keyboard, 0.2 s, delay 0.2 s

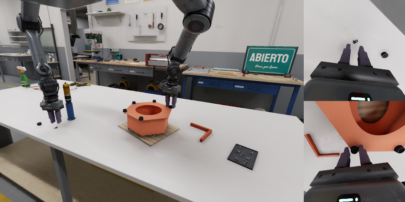R 117 327 856, 0 100 0, -82 0 58, 30. L -545 417 807, 0 100 0, -100 0 4, 26. Base. Camera 1221, 1 33 94, 100 -2 0

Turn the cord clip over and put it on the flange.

R> r14 L> a1 f1 s2 q5 x9
